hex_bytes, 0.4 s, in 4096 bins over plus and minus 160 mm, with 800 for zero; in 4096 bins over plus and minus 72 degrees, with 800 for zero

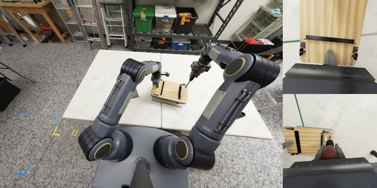R 403 546 501, 0 100 2, 99 1 -11, 35. L 145 688 507, 20 98 -6, -27 0 -96, 0. Base. Camera 799, 0 85 52, 100 0 0

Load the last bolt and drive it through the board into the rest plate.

8017F67F0800800800FF3800800800800800800FFF800800800
